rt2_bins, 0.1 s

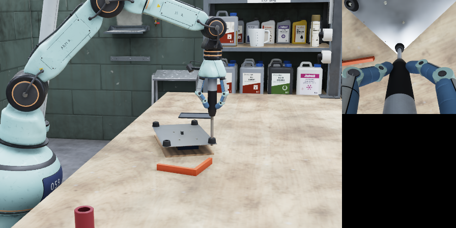R 526 182 934, -1 0 -100, 83 56 -1, 24, tips 0 -19 146, 18 10 146, -17 12 146. Base. Camera 680 -1401 1244, -18 96 -21, 98 18 -1

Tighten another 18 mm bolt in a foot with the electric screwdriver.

0 128 128 128 128 128 128 239 128 128 128 128 128 128 128 128 128 128 128 128
